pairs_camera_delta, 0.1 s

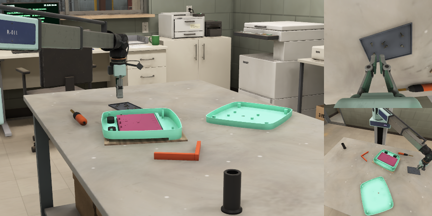R -184 -59 2050, 1 97 23, 26 22 -94, 7. Base. Camera 473, -1 -97 -23

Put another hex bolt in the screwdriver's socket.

position x=+11 y=+12 z=+22 rotation rx=-0.1 ry=-5.8 rz=-1.4 grip=+1 | base forward=+0 left=+0 turn_left=+0.0
